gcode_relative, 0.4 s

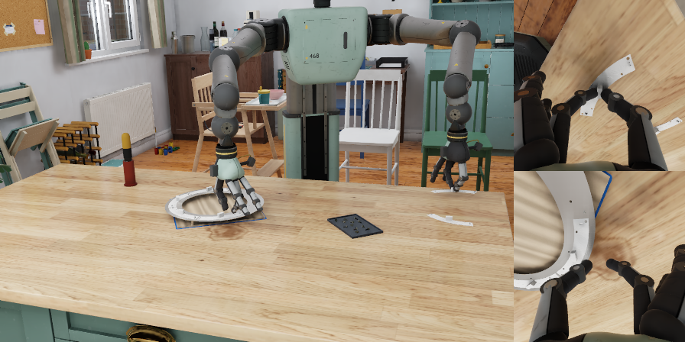R 649 -458 65, 2 0 -100, 85 53 2, 20, tips 0 -20 145, 23 102 129, 0 18 146, -23 101 131. L 603 262 44, 0 0 -100, 99 11 0, 3, tips 0 11 145, 23 -83 142, 0 -9 146, -23 -83 143. Base. Camera 2177 -644 622, -94 17 -28, 18 98 -4

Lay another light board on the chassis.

T2 G91 G1 X0.4 Y0.1 Z17.9 A0.0 B0.0 C0.0 S0.0
T2 M100 (index) 0.0 2.3 1.5
T2 M100 (ring) 0.0 2.0 0.8
